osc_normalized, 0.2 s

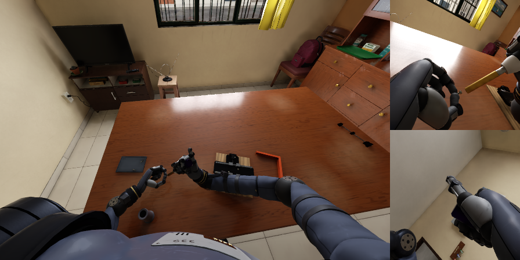R 297 107 261, -62 45 64, 78 46 44, 0, tips 67 96 78, 21 33 76, 5 29 64, -11 27 59, -27 35 69. L 334 179 78, 33 -87 -37, -94 -26 -22, 0, tips 18 -41 105, 19 -53 107, 7 -45 63, -10 -43 56, -22 -42 51. Base. Head 9 50. Camera 126 13 693, 63 10 -77, 16 -99 0

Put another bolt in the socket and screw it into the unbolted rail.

[0.000, 0.000, 0.000, 0.000, 0.000, 0.000, 1.00, 0.000, 0.000, 0.000, 0.000, 0.000, 0.000, 0.000, 0.000, 0.000, 0.000, 0.000, 0.000, 0.000, 0.000, 0.000, -0.005, -0.001, -0.002, -0.039, -0.020, -0.007, 1.00, 0.000, 0.000, 0.000, 0.000, 0.000, 0.000, 0.000, 0.000, 0.000, 0.000, 0.000, 0.000, 0.000, 0.000, 0.000, 0.000, 0.000, 0.000, 0.000, 0.000]
